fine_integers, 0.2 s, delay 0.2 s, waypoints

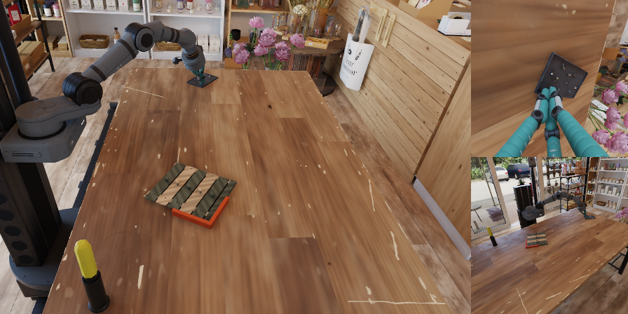R 603 564 30, 22 47 -86, -61 75 25, 2. Base. Camera 624 -1090 802, 9 80 -60, 100 -6 6
60347,56405,2975,-8213,25891,5494,185,0,0,0

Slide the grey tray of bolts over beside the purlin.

60468,56346,2322,-8208,25880,5499,0,1,72,0
